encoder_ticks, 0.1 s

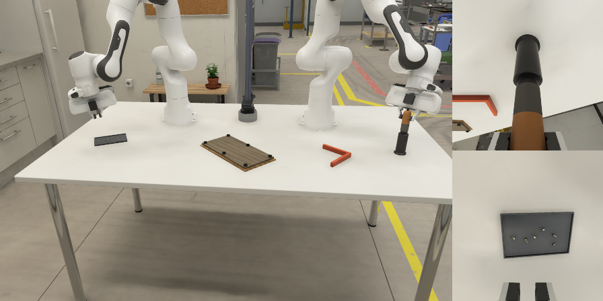R joints -27 3 -18 148 1 37 -72, 352 -657 892, -11 9 -99, -44 89 13, 14. L joints -7 1 -45 147 45 42 -128, 363 670 920, 36 -29 -89, 63 77 1, 30. Camera 1842 161 1439, -90 -14 -42, -14 99 -3
1744,2087,1838,3728,2059,2472,1227,14,1972,2056,1531,3722,2556,2531,593,30

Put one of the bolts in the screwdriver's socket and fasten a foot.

1739,2086,1842,3732,2058,2457,1123,14,1971,2056,1530,3722,2553,2534,595,0
